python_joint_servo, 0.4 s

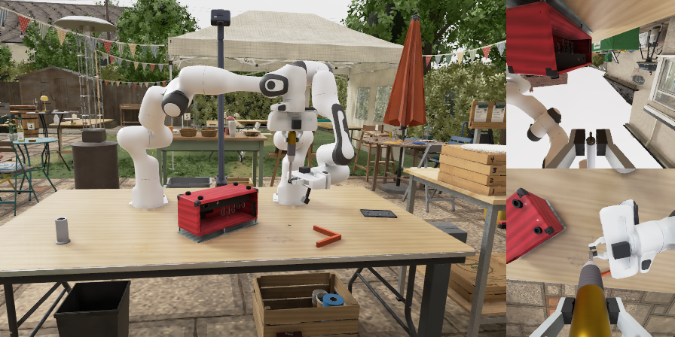R joints 27 44 56 66 -34 87 -110, 409 262 1129, -3 0 -100, -11 99 0, 34. L joints -40 4 19 163 88 86 13, 402 273 953, 34 -94 -5, 94 34 0, 12. Camera 1767 -81 1281, -97 14 -19, 13 99 2
right.servo_j([0.463, 0.759, 0.977, 1.155, -0.586, 1.520, -1.925])
right.gripper.move(0.034)
left.servo_j([-0.699, 0.064, 0.338, 2.849, 1.539, 1.503, 0.233])
left.gripper.move(0.012)

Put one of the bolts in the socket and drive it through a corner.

right.servo_j([0.471, 0.754, 0.977, 1.139, -0.584, 1.536, -1.928])
right.gripper.move(0.024)
left.servo_j([-0.711, 0.059, 0.323, 2.850, 1.514, 1.512, 0.236])
left.gripper.move(0.014)
